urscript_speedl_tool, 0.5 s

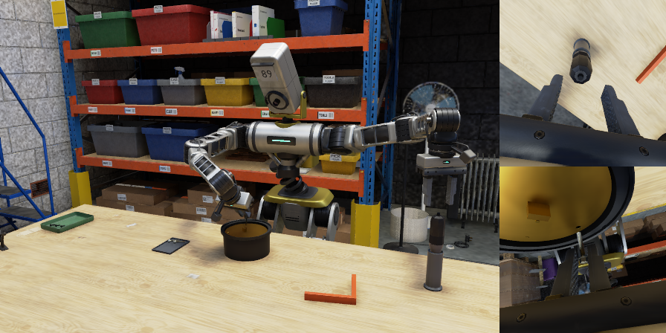R -30 486 1386, 31 70 64, -89 -3 46, 13. L 482 352 1070, 0 100 0, -100 0 -9, 50. Base. Camera 602, -1 23 97, 100 3 0

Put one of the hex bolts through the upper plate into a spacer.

speedl(in_tool([0.004, 0.001, 0.001, 0.00, 0.00, 0.00]), a=5) # right
rq_move(254) # right
speedl(in_tool([0.000, 0.000, 0.000, 0.00, 0.00, 0.00]), a=5) # left
rq_move(140) # left
set_base([0.000, 0.000, 0.000])
